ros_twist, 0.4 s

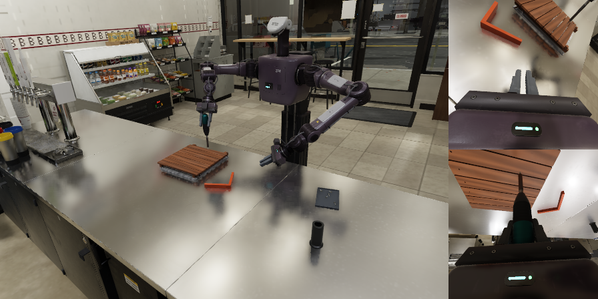R 576 -133 230, 49 28 -82, -50 87 0, 36. L 492 213 72, 42 -71 -57, -67 -66 34, 9. Base. Camera 1479 1051 751, -60 -68 -42, -73 68 -6

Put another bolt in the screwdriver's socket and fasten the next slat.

right_twist: {linear: {x: 0.048, y: -0.201, z: -0.029}, angular: {x: 0.00, y: 0.00, z: 0.00}}
right_gripper: {position: 0.026}
left_twist: {linear: {x: -0.026, y: 0.233, z: -0.026}, angular: {x: 0.36, y: 0.69, z: 0.41}}
left_gripper: {position: 0.009}
cmd_vel: {linear: {x: 0.000, y: 0.000}, angular: {z: 0.000}}
